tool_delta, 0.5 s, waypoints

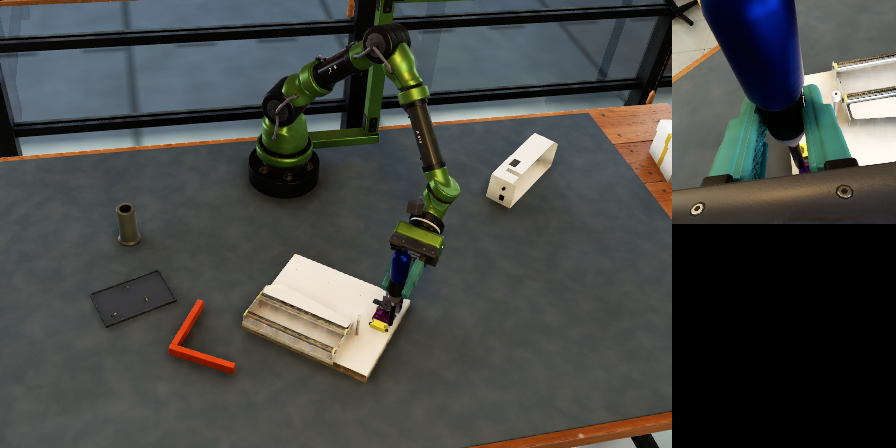R 194 1111 1037, -40 43 -81, -90 0 44, 30. Camera 1243, 5 68 73, 100 -7 0

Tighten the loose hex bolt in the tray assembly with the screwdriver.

R507500497500500500490
